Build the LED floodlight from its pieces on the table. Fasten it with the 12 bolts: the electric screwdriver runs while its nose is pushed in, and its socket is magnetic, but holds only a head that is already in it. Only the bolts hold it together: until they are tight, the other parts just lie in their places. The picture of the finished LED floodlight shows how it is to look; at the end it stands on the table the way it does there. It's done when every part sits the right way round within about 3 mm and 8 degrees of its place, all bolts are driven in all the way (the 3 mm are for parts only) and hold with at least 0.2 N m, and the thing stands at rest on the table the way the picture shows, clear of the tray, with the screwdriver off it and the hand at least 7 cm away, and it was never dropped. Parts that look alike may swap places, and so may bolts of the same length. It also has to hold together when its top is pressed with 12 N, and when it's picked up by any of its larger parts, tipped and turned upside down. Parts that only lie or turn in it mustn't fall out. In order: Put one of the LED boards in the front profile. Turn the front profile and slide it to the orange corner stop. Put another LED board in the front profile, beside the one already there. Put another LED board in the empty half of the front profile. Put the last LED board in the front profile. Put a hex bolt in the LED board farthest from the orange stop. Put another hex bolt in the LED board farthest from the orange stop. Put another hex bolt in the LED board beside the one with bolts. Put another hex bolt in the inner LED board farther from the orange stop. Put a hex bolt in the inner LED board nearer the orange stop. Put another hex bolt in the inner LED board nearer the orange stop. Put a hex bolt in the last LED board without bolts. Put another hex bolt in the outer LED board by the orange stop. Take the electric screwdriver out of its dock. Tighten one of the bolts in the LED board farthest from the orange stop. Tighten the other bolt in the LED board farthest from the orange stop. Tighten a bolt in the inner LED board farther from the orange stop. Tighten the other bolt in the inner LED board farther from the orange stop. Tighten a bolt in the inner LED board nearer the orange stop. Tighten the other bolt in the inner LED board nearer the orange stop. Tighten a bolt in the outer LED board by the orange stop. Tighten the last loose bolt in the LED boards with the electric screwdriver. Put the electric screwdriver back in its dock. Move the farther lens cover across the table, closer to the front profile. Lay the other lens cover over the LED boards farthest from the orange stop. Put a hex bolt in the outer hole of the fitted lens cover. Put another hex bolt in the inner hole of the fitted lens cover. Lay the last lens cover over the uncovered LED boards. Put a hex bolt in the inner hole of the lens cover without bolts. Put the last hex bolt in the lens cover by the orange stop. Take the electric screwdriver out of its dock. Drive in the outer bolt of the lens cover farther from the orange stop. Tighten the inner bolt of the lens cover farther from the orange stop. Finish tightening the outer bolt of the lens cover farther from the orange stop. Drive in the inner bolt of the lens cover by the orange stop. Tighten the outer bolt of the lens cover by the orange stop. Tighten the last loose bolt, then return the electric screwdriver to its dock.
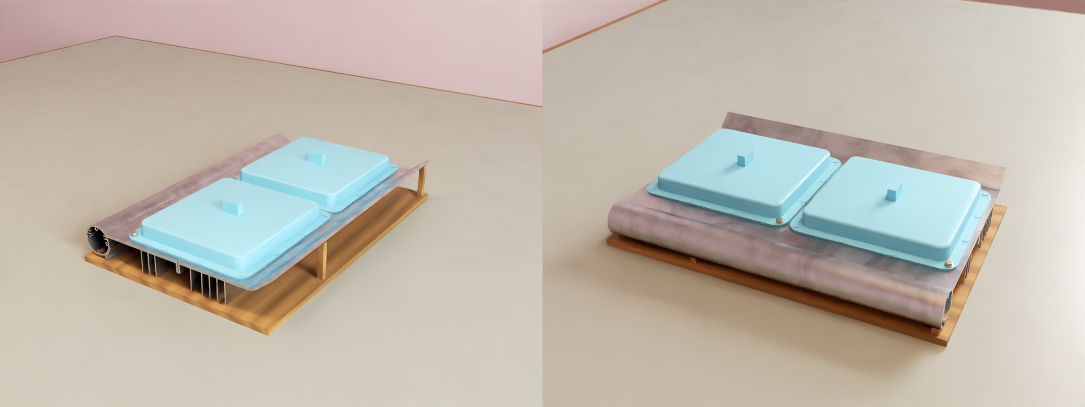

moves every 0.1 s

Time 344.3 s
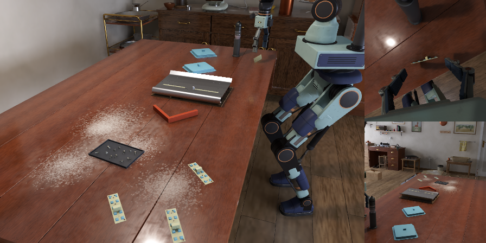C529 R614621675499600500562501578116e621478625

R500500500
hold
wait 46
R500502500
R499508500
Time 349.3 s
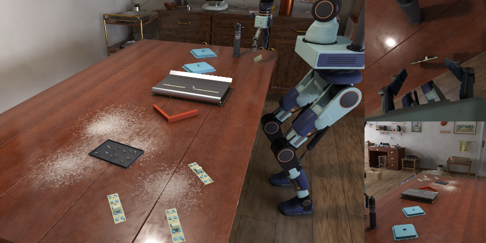C529 R614622675499600500562500578116e621478626

R498516501
R498522501
R499523501
R500519500
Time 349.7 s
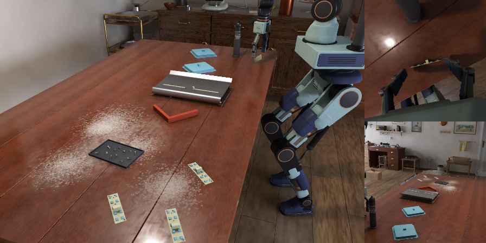C529 R613630675500600500562500578116e617483632

R500514499
R500509499
R500506499
hold
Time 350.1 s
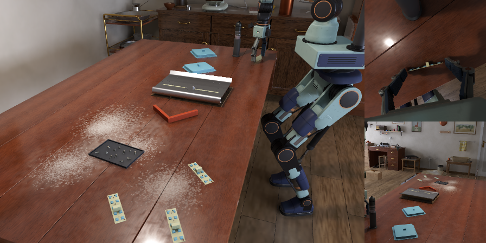C529 R613635675499600500562500578116e616486635

hold
hold
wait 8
R500500500500501500479
hold
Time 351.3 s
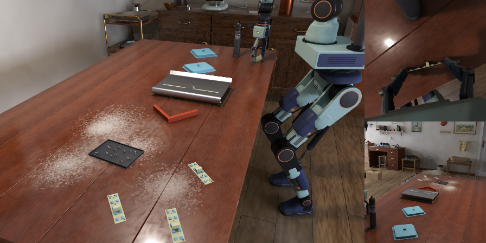C529 R613635675499600500563500578114e617486635

hold
hold
hold
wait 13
R499498499
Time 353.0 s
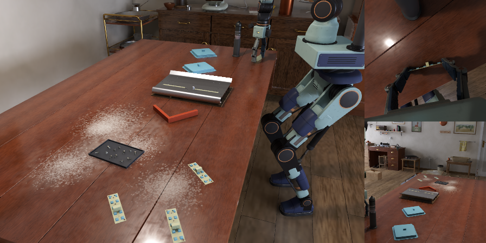C529 R613635675499600500563501578100e617486635

R498492497
R494487491500501500500e496492481
R484488478500505500500
R474492467500508499500
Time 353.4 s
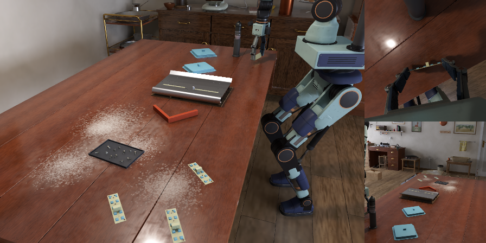C529 R609631670499600500565501576100e615483628

R471495464500509499500
R469497463500509500500
R470499464500509500500
R469500463499509500500
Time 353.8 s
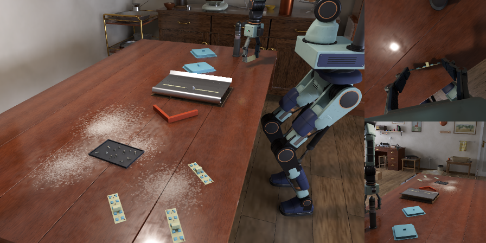C529 R596629654500600501575499566100e608481613

R469499463499509501500
R468499461499509501500
R470501461500509500500
R471502463500509500500
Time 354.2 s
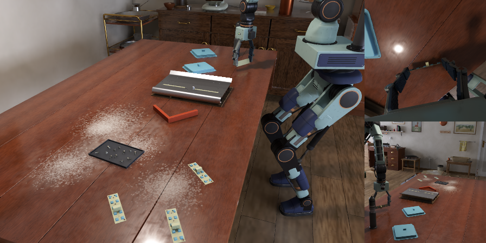C529 R582629638500600501584500555100e603482599

R471502464500509501500
R473503466499509501500
R479504472499507501500
R486506480499505500500
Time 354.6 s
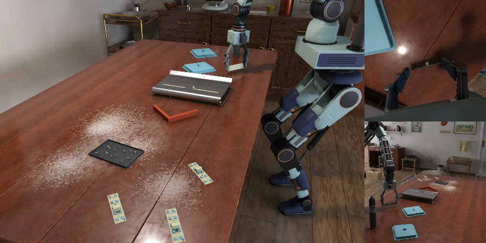C529 R570630624500600500590500543100e600485588

R491507490
R496508496500501501500
R498507499
R500505500
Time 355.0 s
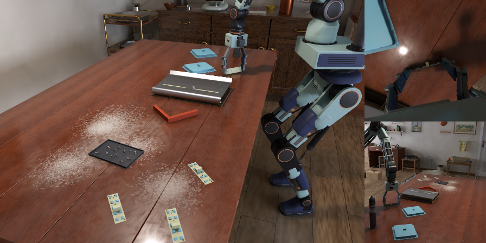C529 R568634621499600500591501541100e597487587

hold
hold
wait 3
R500501501
R500502501
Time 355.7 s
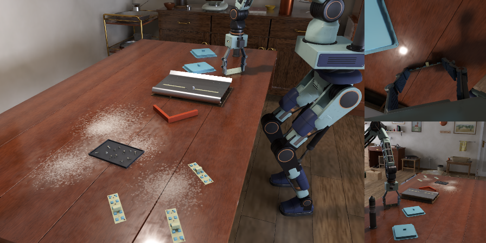C529 R568634621499600500591501541100e597488588

R500503500
R500502500
R500500500
hold
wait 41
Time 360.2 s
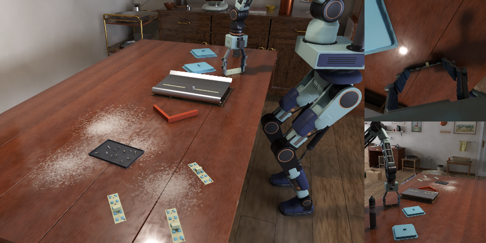C529 R568635622499600500591501541100e596488588

R500500500500500500514
hold
hold
hold
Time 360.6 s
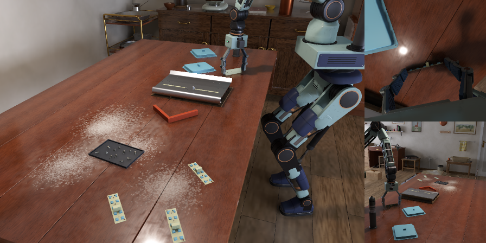C529 R568635622499600500591501541114e596488588

R500499500
R500490500
R500480500
R500476501499496499500
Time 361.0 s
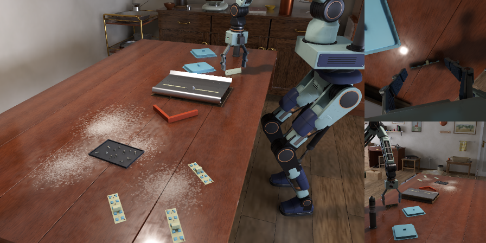C529 R568629622499600500591501542114e599485586

R500478502498491499500
R499485503496482498500
R499492504494473498460
R498496505493468499460
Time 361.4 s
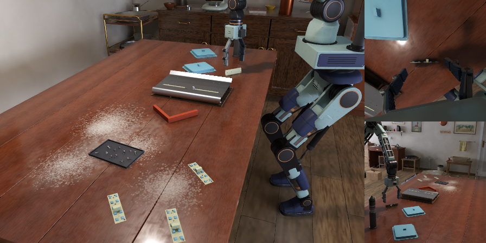C529 R567623623502600494573503568108e603482590

R499497505492466500460
R499497504491465500460
R499498504491465501460
R499499504490465502460
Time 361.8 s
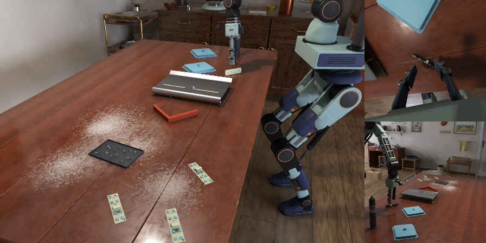C529 R567622625507598483528514595049e603483601

R499499504489466503461e496506521
R499498504489466505500
R499498503489466506500
R499499504488466506500
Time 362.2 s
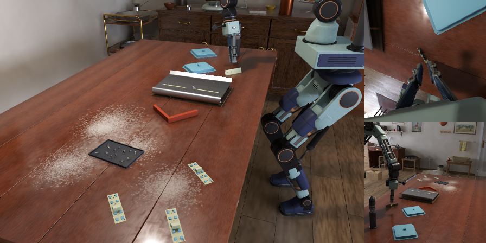C529 R567621627512595472477530592018e602485611

R498499504488466507500
R498499505488467508500
R499499504487468509500
R499500505486467510500
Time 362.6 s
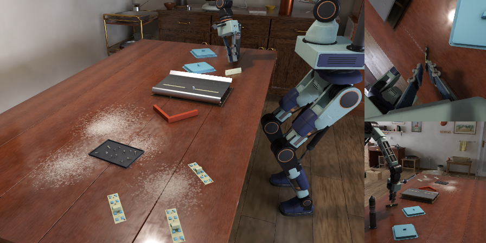C529 R566621628517591462432539562018e602490621

R498501505486468511500
R498501504486468512500
R499500504485469513500
R499501504485470514500e500515522
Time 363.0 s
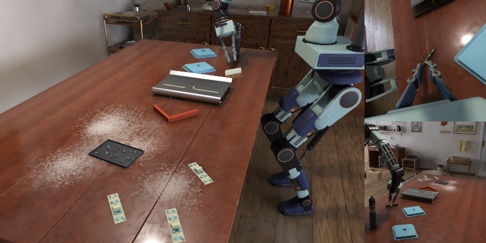C529 R565621630521585452406532515018e602495632

R499502504484470515500
R500503504484471515500
R500503505485473514500
R499505503488478512500
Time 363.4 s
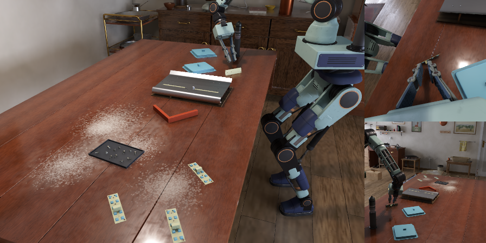C529 R565622632526579444405509469018e602503642

R499506502491485510500
R500504501495493505500
R500501500498498502500
hold
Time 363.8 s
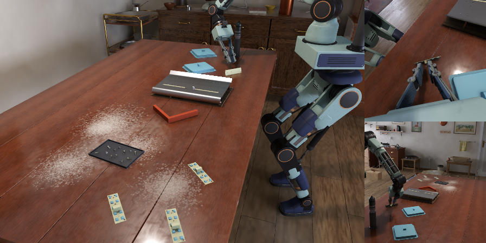C529 R565624632526577441409500459018e602507646

hold
hold
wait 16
R500503499
R501509497
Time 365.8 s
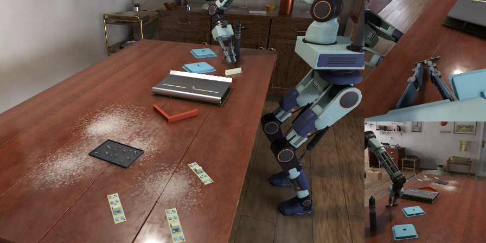C529 R565624632526577441409500460018e602507646

R502516496500499500500
R502519495
R502518495
R502513495
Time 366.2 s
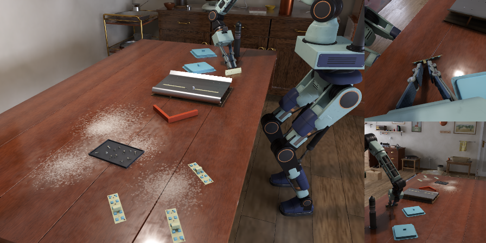C529 R566631630526577441409500459018e600511647

R503508495
R502505496
R501503497
hold
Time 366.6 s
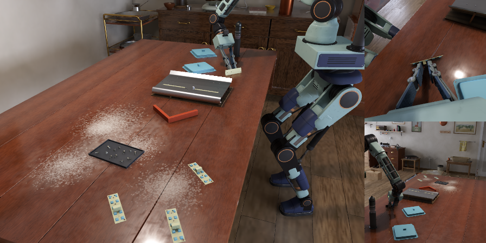C529 R567634628526577441409500459018e600512647

hold
hold
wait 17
R500500500500500500482
hold
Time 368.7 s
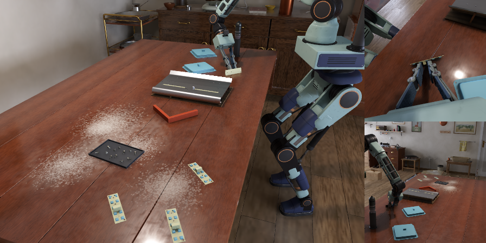C529 R567634628526577442409500459016e600512647

hold
hold
hold
hold
